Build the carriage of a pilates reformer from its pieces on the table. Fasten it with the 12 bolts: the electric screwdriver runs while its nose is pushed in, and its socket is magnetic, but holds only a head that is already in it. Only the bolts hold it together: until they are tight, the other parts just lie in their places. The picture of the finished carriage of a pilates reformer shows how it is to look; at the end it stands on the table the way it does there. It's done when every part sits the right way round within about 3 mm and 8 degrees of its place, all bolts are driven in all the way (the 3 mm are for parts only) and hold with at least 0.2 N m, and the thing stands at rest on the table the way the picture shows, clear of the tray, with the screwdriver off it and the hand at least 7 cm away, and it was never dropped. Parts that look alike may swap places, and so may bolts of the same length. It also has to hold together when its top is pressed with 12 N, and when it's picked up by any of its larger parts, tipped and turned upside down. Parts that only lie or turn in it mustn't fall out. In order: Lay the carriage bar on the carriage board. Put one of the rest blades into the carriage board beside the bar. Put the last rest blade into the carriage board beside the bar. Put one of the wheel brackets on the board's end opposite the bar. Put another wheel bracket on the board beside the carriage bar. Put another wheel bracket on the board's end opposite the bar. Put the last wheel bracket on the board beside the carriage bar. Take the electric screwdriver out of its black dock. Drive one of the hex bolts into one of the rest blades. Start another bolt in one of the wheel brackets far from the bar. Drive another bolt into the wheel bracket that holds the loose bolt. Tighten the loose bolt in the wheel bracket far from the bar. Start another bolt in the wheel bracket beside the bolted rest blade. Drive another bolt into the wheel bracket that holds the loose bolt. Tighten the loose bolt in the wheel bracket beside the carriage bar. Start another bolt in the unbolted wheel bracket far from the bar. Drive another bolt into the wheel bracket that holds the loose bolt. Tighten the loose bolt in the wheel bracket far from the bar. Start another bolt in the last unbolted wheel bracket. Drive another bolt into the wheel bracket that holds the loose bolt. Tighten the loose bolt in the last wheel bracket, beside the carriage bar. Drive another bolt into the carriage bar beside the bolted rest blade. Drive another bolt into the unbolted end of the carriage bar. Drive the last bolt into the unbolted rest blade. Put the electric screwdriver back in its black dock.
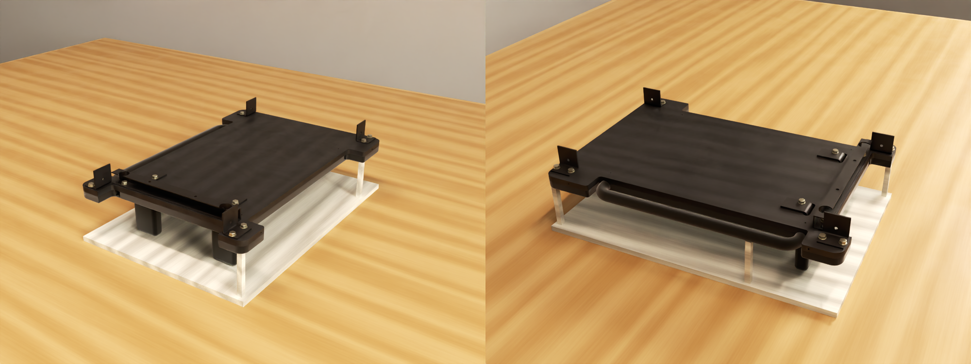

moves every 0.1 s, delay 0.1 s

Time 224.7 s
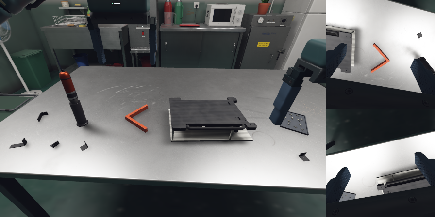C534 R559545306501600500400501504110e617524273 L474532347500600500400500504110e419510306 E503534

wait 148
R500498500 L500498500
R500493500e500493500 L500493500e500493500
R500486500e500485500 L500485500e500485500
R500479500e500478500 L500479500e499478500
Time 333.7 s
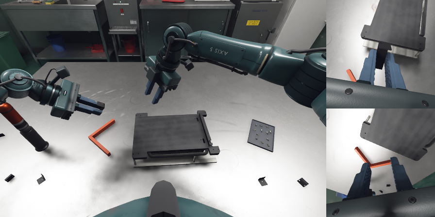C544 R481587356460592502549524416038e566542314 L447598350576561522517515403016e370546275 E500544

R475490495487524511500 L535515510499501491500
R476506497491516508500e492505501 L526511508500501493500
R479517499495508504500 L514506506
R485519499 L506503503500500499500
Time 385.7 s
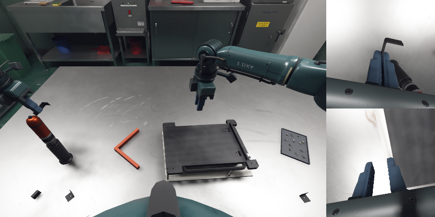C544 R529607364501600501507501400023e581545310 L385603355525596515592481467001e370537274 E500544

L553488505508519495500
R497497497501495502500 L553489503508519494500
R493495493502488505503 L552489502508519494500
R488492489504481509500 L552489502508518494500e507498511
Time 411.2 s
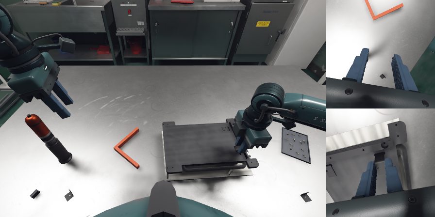C544 R560619326502600500507500400016e617556279 L432574325517598505527500404040e370526271 E500544

R501507499
R501509499500500501500
R501509499
R501510499
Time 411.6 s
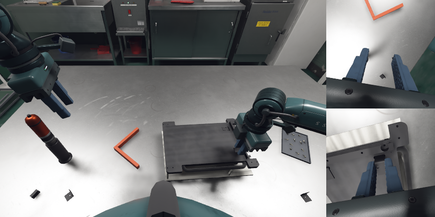C544 R561623325500600501508501400016e617557278 L432574325517598505527500404040e370526271 E500544

R501509499
R500507499
R500506499
R500507499
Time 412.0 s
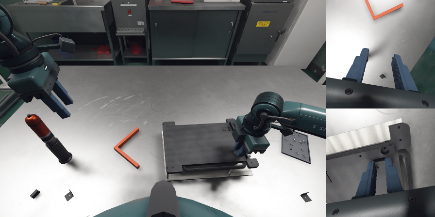C544 R561625325501600501507501400016e617558278 L432574325517598505527500404040e370526271 E500544

R500506499
hold
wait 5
R500505499500500500515
R500505499500500500506
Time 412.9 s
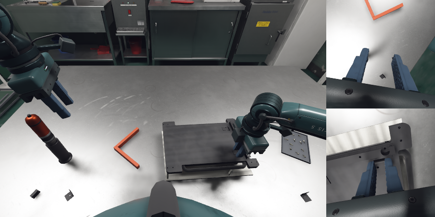C544 R561626326501600501507501400016e617558278 L432574325517598505527500404040e370526271 E500544

hold
hold
hold
hold
hold
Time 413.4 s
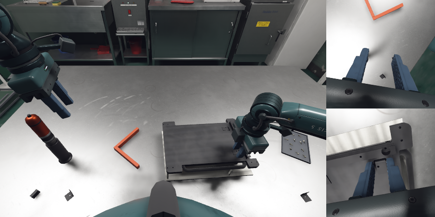C544 R561626326501600501508501400022e617558278 L432574325517598505527500404040e370526271 E500544

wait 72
R500503498 L500501500
R500498498 L498508496500498501500
R500490498 L496516491499495501505
R500481500 L492526486498492502500
R500476500 L489534482498489503500
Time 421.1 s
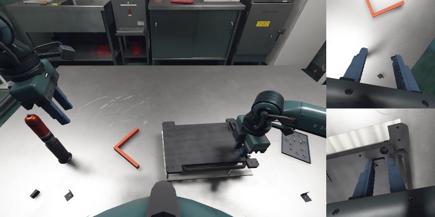C544 R560623325501600501507501400022e617558278 L431579323515599504532499405045e369528270 E500544

R500471500 L488539479498488503500
R500466500 L488541478498487504500
R500471500 L489541478498487504500
R500480500 L489541479498488504505
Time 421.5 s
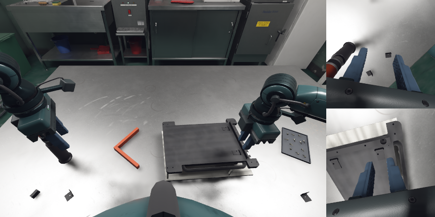C544 R561608325501600501507501400022e618553278 L425598312508600503551499414045e365536262 E500544

R500490500 L488540479498488503500
R500497500 L487540479498487503500
L488540478498487504500
L489541479498488504500e499506495
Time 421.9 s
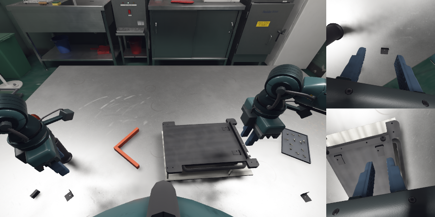C544 R561606325501600501507501400022e618552278 L420616303503600501566499425050e363541257 E500544

L493538485499492502500
L496533491499495501503
L498525496
L500518499500500500497
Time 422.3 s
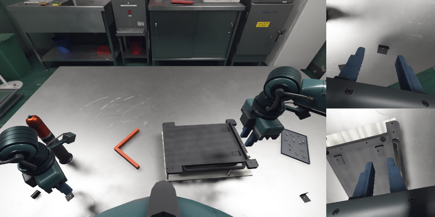C544 R561607325501600501507501400022e618552278 L418631298500600500573500431053e363544258 E500544

L501510500500500500500
L500503500
hold
hold
hold
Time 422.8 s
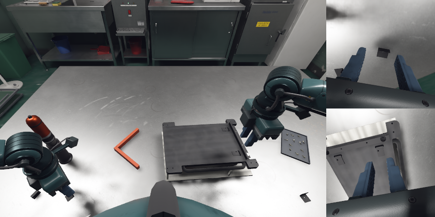C544 R561607325501600501507501400022e618552278 L418633298500600500573500431050e364545260 E500544

L500500500500500500503
hold
L500500500500500500497
hold
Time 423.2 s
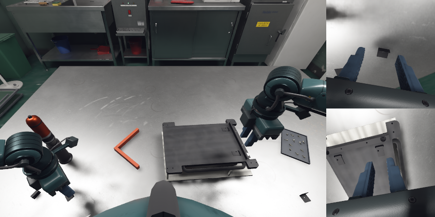C544 R561607325501600501507501400022e618552278 L418633298500600500573500431050e364545260 E500544

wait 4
L500500500500500500503
hold
L500500500500500500497
hold
